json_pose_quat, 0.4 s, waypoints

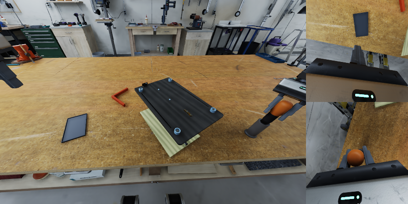R 364 -472 151, -25 42 -87, 86 51 0, 34. L 400 399 281, 0 0 -100, 1 -100 0, 0. Base. Head -2 42. Camera 124 -3 443, 74 -3 -67, -3 -100 0
{"right": {"position": [0.364, -0.472, 0.151], "rotation": [0.222, -0.476, -0.842, -0.126], "gripper": 0.034}, "left": {"position": [0.400, 0.399, 0.281], "rotation": [0.001, -1.000, -0.006, 0.000], "gripper": 0.000}, "base": [0.000, 0.000, 0.000], "head": [-0.034, 0.734]}

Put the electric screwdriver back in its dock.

{"right": {"position": [0.364, -0.472, 0.147], "gripper": 0.025}, "left": {"position": [0.400, 0.400, 0.281]}, "head": [-0.035, 0.734]}
